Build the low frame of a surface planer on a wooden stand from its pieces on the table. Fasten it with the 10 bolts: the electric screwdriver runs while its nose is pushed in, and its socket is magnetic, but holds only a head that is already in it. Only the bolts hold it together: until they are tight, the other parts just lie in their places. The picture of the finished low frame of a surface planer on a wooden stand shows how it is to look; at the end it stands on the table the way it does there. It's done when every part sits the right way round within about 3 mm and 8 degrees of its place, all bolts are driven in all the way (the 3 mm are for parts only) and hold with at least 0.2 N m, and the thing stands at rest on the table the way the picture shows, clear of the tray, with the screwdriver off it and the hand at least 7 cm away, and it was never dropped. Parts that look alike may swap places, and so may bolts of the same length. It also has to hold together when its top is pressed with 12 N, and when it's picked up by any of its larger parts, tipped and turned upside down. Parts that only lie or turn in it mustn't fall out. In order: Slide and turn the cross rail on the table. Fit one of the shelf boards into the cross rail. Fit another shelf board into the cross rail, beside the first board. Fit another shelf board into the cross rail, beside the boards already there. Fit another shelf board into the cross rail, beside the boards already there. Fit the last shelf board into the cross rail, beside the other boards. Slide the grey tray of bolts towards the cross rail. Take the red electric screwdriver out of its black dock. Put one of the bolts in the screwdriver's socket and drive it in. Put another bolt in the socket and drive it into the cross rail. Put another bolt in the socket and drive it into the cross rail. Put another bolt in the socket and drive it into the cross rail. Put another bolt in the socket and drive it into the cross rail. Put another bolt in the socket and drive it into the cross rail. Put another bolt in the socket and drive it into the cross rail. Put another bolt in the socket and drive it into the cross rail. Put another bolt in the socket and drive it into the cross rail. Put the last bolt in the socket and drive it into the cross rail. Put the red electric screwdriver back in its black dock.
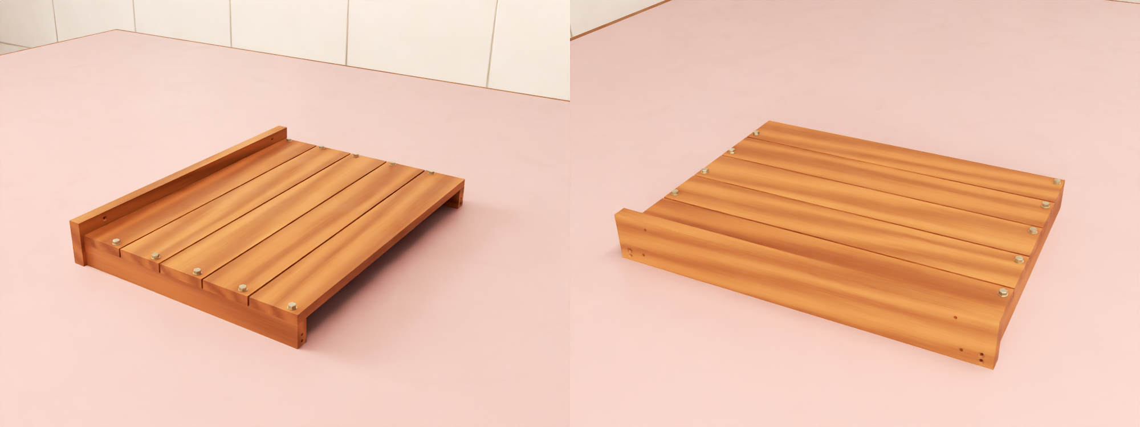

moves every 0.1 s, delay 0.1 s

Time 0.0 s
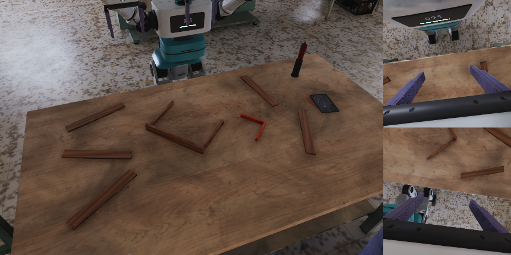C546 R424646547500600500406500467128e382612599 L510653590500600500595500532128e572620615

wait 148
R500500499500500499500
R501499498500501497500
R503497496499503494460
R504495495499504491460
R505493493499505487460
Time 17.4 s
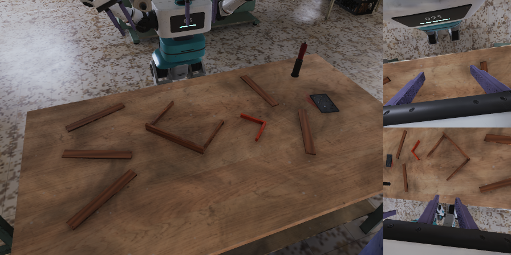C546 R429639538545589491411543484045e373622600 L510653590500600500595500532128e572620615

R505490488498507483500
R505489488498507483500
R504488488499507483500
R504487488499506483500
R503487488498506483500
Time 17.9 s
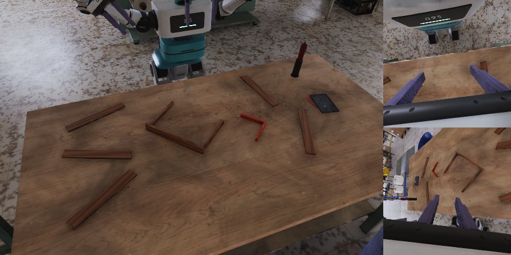C546 R431632531569570480428569493045e366631600 L509653590500600500595500532128e572620615

R500487487499507483500
R497487486500507483500
R493488485501507484500
R491488484501507484500
R489486483502507483500
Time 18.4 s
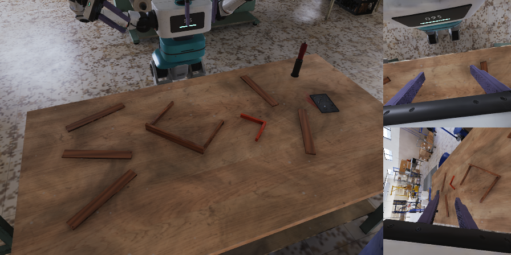C546 R429625524584545470453588501045e360642601 L510653590500600500595500532128e572620615

R488485483503507483500
R487485483502507483500
R486485483502507484500
R484484483503507484500
R484483483503507483500
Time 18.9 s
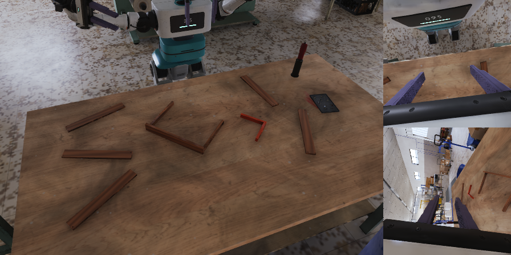C546 R422617514590519460484598509045e358651600 L509653590500600500595500532128e572620615

R484484484502507483500
R484486484502507483500
R484487484502507483500
R484487483502506483500
R483486484503506484500
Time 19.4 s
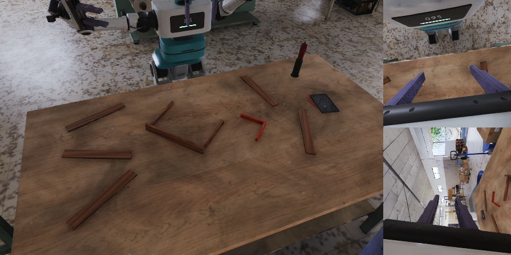C546 R412609505585492448518598513045e356659600 L509653590500600500595500532128e572620615

R483487484503507484500
R483491483503507483500
R483496482505506483500
R483501480506505484500
R483506478507505485500
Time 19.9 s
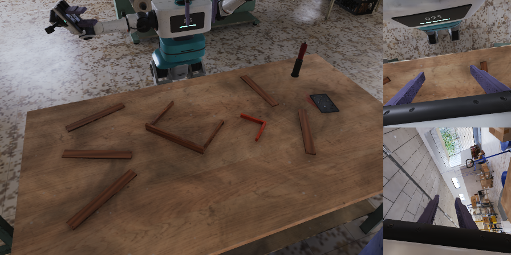C546 R403604496572471438549586516045e356666600 L509653590500600500595500532128e572620615

R482510476508505484500
R482511476508505484500
R482512477508505485500
R483513477508504485500
R483514476508504484500
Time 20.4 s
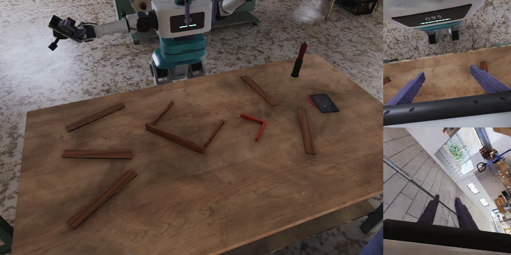C546 R393610483556461427573565522045e356669600 L510653590500600500595500532128e572620615

R483514477508505484500
R482514478508505485500
R482513479508504485500
R481512479508504485500
R481514479509504484500
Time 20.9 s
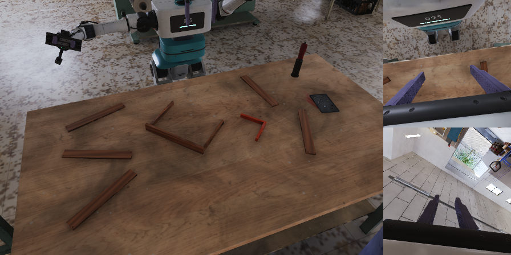C546 R383618471538459417590536523045e356667600 L509653590500600500595500532128e572620615

R484516480509504484500
R488518481510504485500
R494522482511504486500
R500523484510503487500
R502518489508501491500
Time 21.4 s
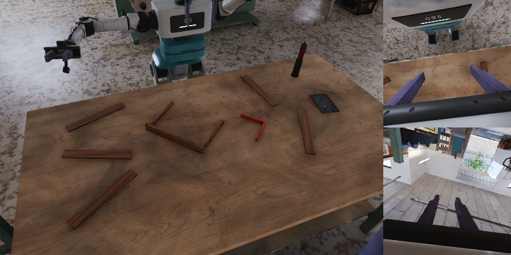C546 R377628461521467408598505520045e357660598 L510653590500600500595500532128e572620615

R502510495505500495500
R508508496504499497500
R517510494504498498500e505484495
R512509494503499498500e507469497
R495505498502502497500e507465501
